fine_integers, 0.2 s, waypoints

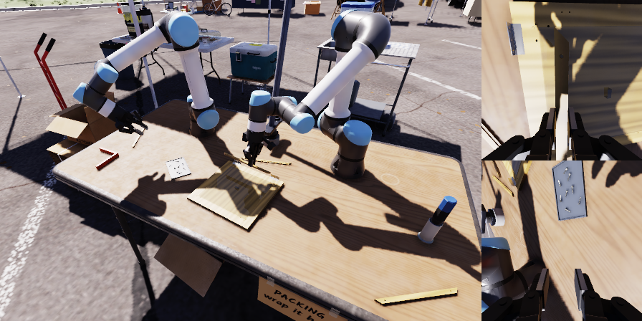R 416 -502 180, -45 50 -74, 50 -54 -67, 30. L 328 46 109, 18 -3 -98, 97 -15 19, 13. Camera 1122 430 773, -70 -39 -60, -47 88 -3
41641,-50234,17959,-22637,-8831,3368,3005,32764,4648,10885,22672,19483,1770,1286

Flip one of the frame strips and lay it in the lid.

39659,-53843,16618,-24300,-8841,2661,3005,31396,6413,8235,23248,20665,376,714
